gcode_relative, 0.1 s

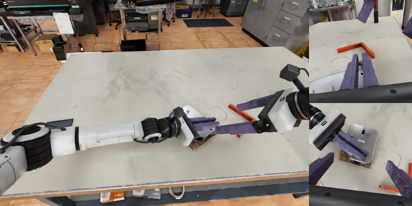R 473 -233 928, 43 44 -79, 71 -70 0, 128. L 515 -206 849, 34 -90 -25, -93 -36 1, 10. Base. Camera 151 3 1304, 71 3 -70, 4 -100 0

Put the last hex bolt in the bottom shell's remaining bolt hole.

T2 G91 G1 X-0.1 Y-0.1 Z-2.5 A0.0 B0.0 C0.0 S0.1
